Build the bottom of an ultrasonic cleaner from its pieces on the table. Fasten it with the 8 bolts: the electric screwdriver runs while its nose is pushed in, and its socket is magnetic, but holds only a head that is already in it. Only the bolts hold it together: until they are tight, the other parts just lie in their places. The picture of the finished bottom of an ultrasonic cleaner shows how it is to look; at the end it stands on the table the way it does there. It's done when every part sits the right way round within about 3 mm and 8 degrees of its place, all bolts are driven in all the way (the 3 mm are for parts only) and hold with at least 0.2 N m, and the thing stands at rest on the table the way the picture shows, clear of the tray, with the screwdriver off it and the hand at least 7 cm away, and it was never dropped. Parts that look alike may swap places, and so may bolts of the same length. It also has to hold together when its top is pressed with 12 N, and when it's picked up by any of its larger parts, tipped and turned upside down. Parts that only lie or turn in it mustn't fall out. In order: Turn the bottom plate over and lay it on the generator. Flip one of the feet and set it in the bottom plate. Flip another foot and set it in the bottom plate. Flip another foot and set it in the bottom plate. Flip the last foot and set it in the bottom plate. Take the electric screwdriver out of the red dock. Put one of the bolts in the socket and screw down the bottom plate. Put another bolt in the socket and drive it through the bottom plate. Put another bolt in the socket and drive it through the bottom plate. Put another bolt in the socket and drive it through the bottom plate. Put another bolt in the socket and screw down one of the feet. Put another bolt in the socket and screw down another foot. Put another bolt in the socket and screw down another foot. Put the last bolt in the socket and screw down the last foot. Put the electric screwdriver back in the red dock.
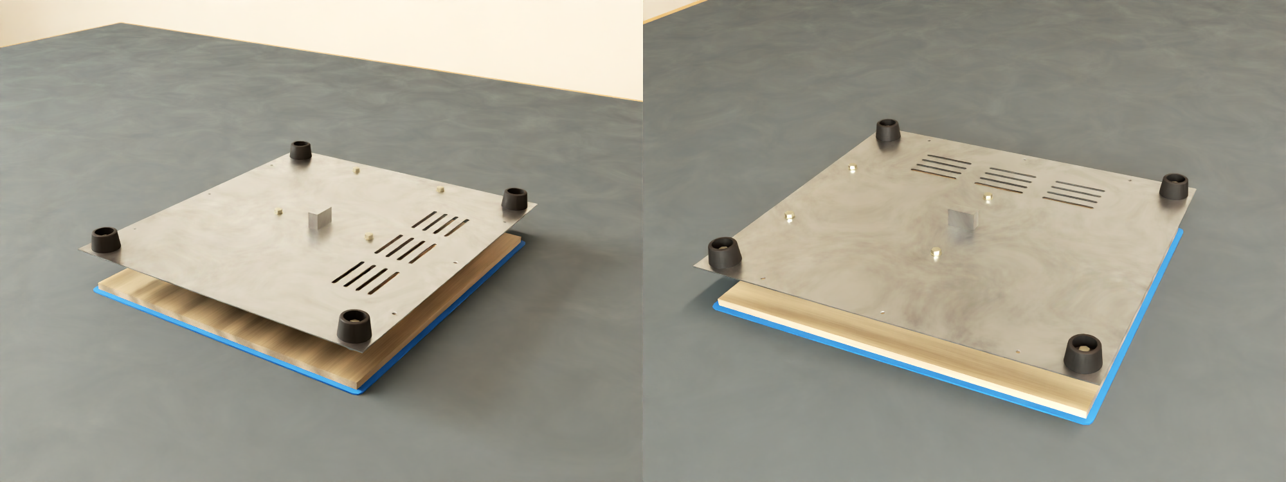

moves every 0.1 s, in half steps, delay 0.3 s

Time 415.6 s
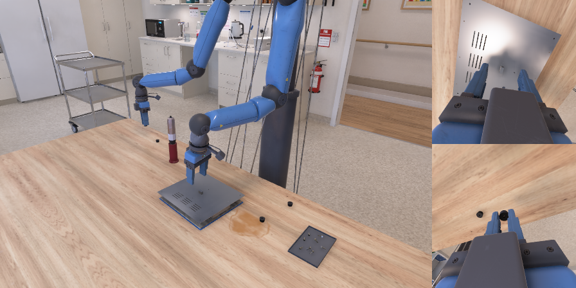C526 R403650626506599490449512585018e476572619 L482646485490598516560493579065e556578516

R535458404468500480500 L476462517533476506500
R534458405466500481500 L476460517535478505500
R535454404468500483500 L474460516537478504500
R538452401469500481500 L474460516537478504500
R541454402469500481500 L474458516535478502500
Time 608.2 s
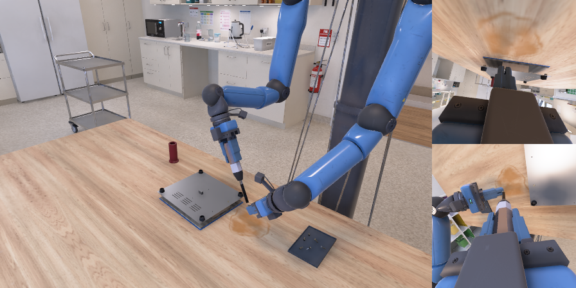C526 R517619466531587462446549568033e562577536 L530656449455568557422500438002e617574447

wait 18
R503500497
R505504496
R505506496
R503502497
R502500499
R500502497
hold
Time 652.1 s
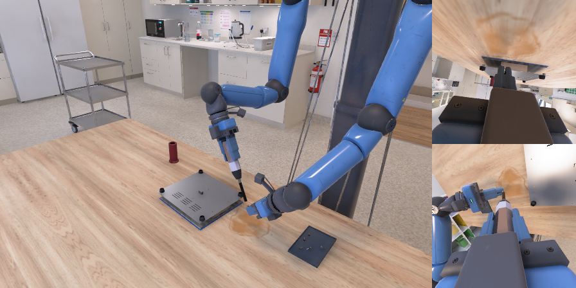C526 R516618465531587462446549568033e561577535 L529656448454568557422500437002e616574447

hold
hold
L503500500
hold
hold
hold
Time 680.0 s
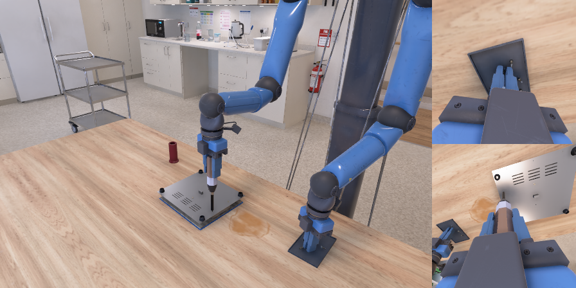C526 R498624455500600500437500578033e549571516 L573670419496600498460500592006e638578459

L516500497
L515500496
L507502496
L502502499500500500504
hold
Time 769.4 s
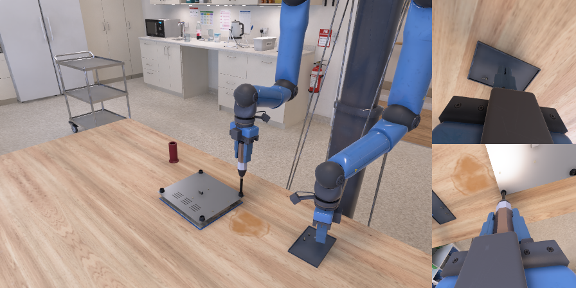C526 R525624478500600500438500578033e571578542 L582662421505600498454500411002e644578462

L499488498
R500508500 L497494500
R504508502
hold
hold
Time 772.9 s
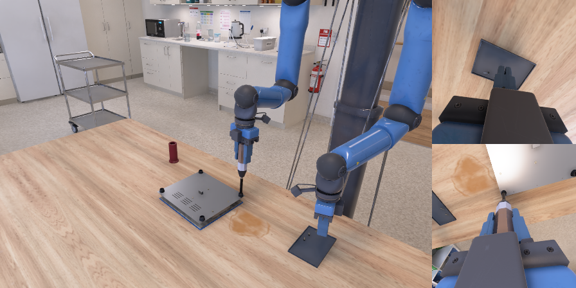C526 R525625478499600500438500578033e571578542 L582656420505600498454500411002e645578463

hold
hold
hold
R500504503
hold
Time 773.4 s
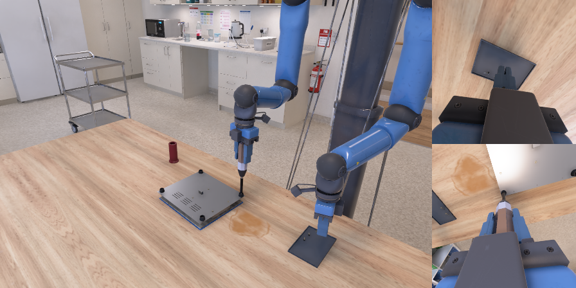C526 R525625478500600500437500578033e571578542 L582656420505600498454501411002e645578463

hold
hold
R500506500
R501510502
R501510502
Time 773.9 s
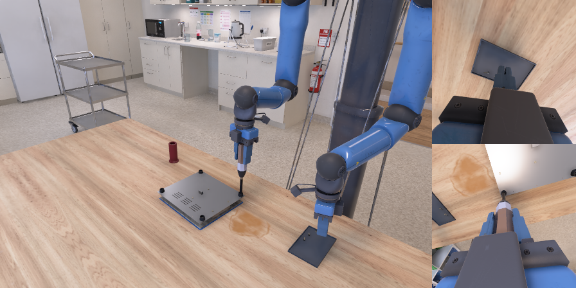C526 R525625478500600500438500578033e571578542 L582656420505600498454501411002e645578463

R501506502
hold
hold
hold
hold
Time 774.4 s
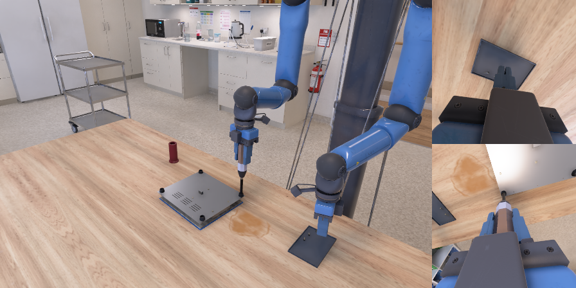C526 R525625478500600500437500578033e571578542 L582656420505600498454501411002e645578463

hold
hold
hold
hold
hold
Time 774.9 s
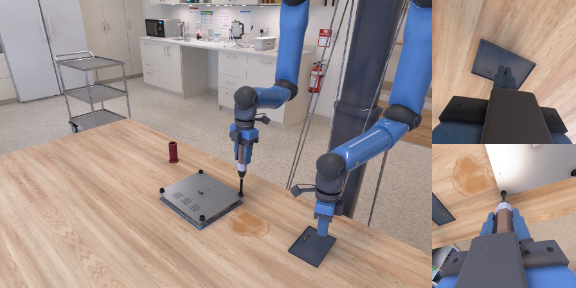C526 R525625478500600500437500578033e571578542 L582656420505600498454501411002e645578463

hold
hold
R500502503
hold
hold
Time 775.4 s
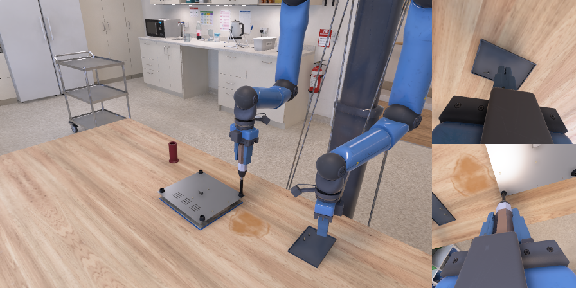C526 R525625478500600500437500578034e571578542 L582656420505600498454501411002e645578463

hold
hold
L500500500
hold
hold
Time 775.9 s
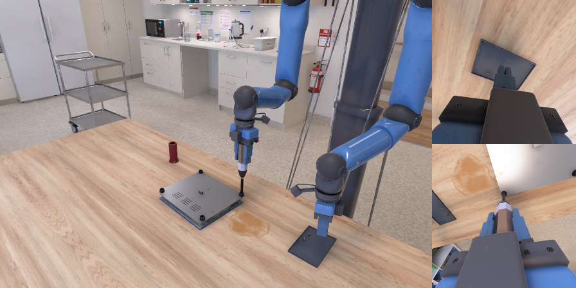C526 R525625478500600499437501578033e571578542 L582656420505600498454501411002e645578463

R501506502
hold
R500506500
R500508500
hold
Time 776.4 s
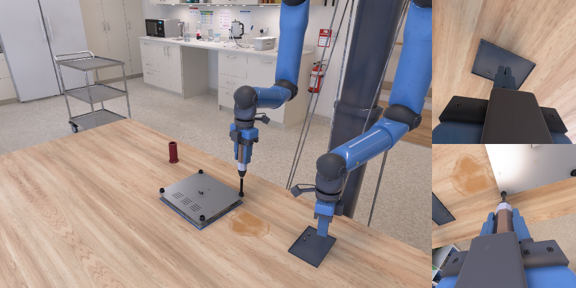C526 R525625478500600500437500578033e571578542 L582656420505600498454501411002e645578463

hold
hold
R500508503
R500508503
hold
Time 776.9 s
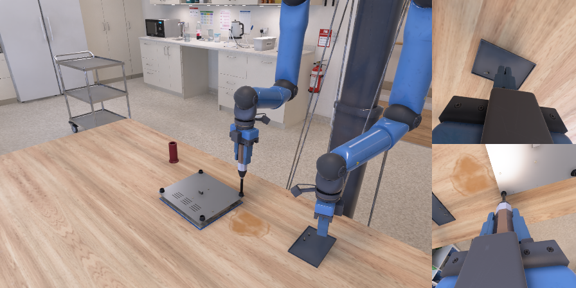C526 R525625478500600500437500578033e571578542 L582656420505600498454501411002e645578463

hold
hold
hold
hold
hold
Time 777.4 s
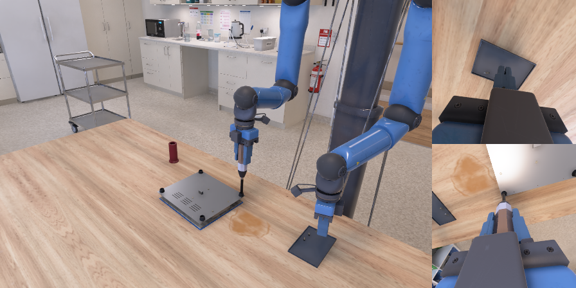C526 R525625478500600500438500578033e571578542 L582656420505600498454501411002e645578463

hold
hold
hold
hold
hold
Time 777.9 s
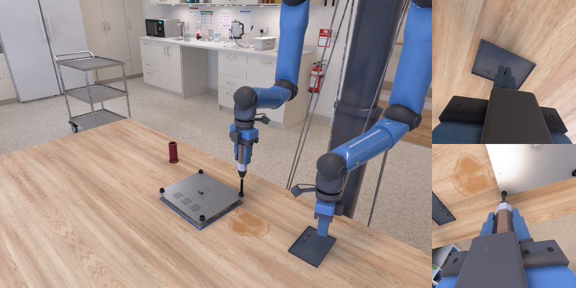C526 R525626478500600500437500578033e571578542 L582656420505600498454501411002e645578463

R500502500
R497496500
R499494498
R499492498
R500490500
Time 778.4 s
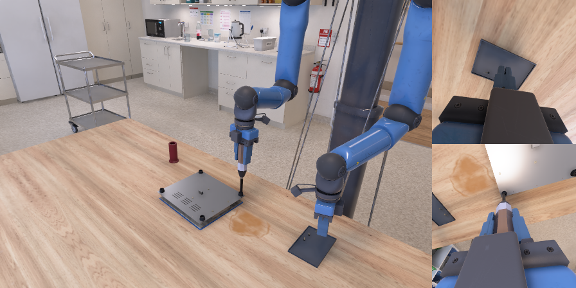C526 R525625478499600500437499578033e571578542 L582656420505600498454501411002e645578463

R502488499
hold
hold
hold
hold
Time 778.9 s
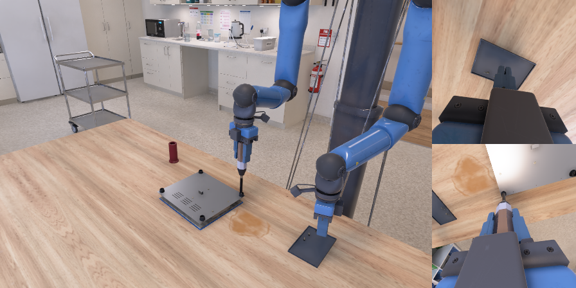C526 R524623477500600500438500578033e571578541 L582656420505600498454501411002e645578463

hold
hold
R501496502
hold
hold
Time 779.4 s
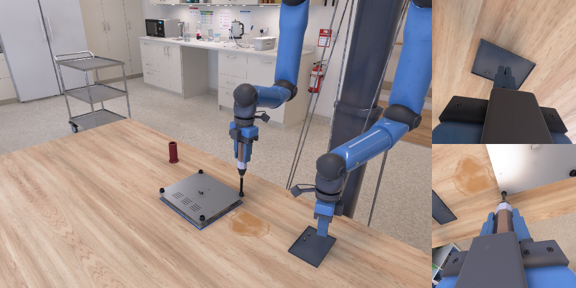C526 R524623477500600500438500578033e571578541 L582656420505600498454501411002e645578463

R500498500
hold
hold
hold
hold
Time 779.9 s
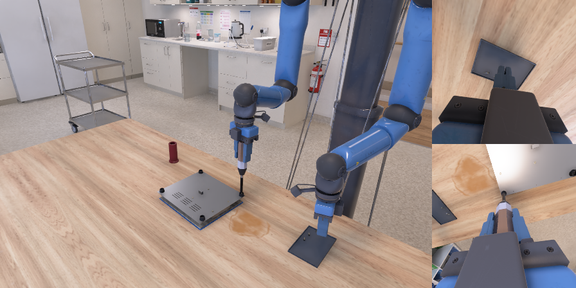C526 R524623478500600500438500578033e571578541 L582656420505600498454501411002e645578463

hold
hold
hold
hold
hold
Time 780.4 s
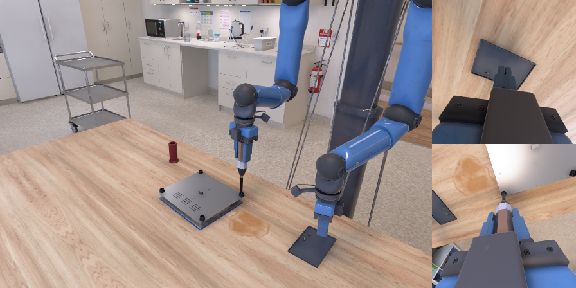C526 R524623477500600500438500578033e571578541 L582656420505600498454501411002e645578463

hold
hold
hold
hold
R499496498
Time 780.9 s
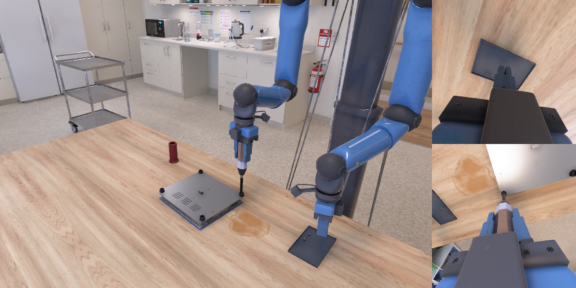C526 R524623477500600500438500578033e571578541 L582656420505600498454501411002e645578463

R496496498
hold
R497498500
hold
hold
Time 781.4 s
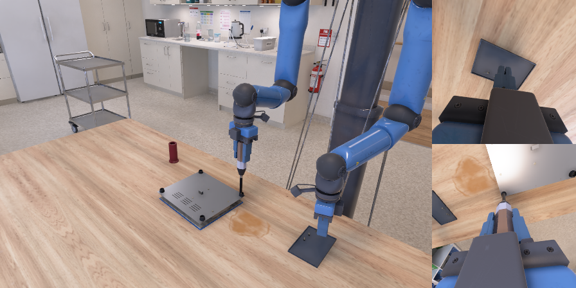C526 R524623477500600500438500578033e570578541 L582656420505600498454501411002e645578463

R500496500
hold
hold
hold
hold
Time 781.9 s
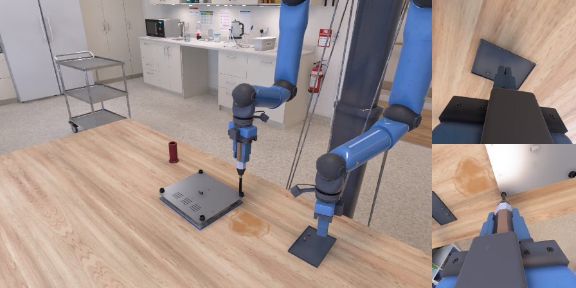C526 R523623477500600500438500578033e570578541 L582656420505600498454501411002e645578463

hold
hold
hold
hold
hold
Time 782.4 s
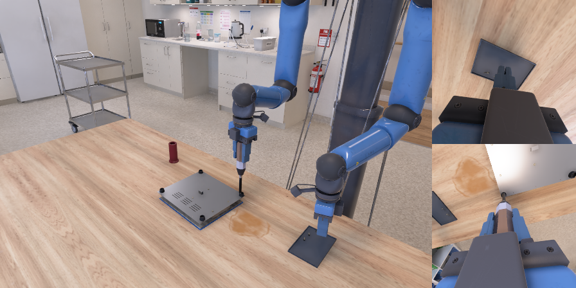C526 R523623477500600500438500578033e570578541 L582656420505600498454501411002e645578463

hold
hold
hold
hold
hold
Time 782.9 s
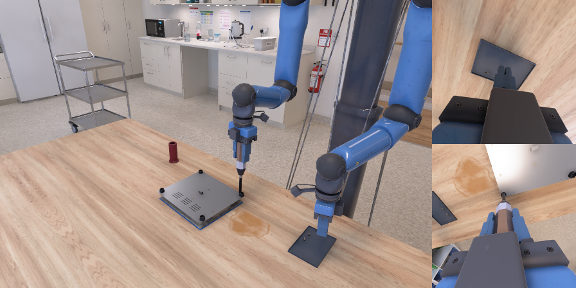C526 R523623477500600500438500578033e570578541 L582656420505600498454501411002e645578463

hold
hold
hold
hold
hold
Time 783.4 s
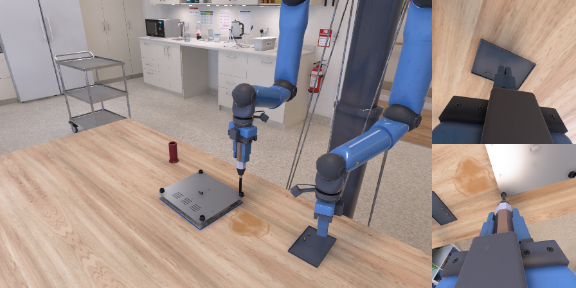C526 R523623477500600500438500578033e570578541 L582656420505600498454501411002e645578463

hold
hold
hold
R500498500
R499498498
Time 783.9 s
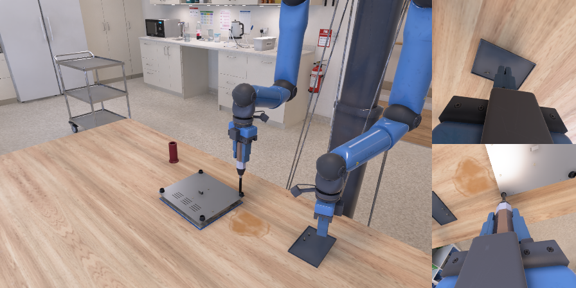C526 R523623477500600500438500578033e570578541 L582656420505600498454501411002e645578463

hold
R499496498
hold
hold
hold
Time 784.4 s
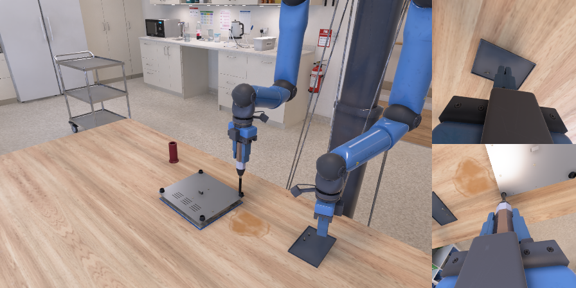C526 R523623477500600500438500578033e570578540 L582656420505600498454501411002e645578463

hold
hold
hold
hold
hold
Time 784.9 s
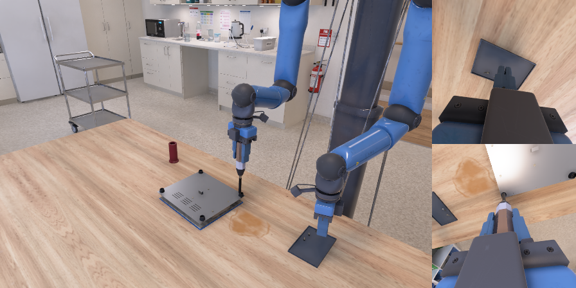C526 R523623477500600500438500578033e570578540 L582656420505600498454501411002e645578463

hold
R500498500
R501502502
R501502502
R500502500
